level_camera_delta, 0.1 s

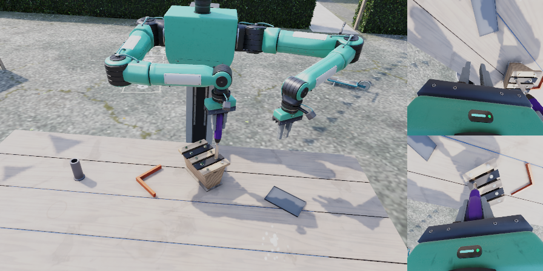R 83 615 908, 1 100 0, -94 1 -34, 29. L 344 647 907, 0 100 1, -90 0 -44, 22. Base. Camera 1659, 2 59 81, 100 -4 0

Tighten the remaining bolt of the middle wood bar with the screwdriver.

R496487513496513500471 L500500501500500500501 B500500500
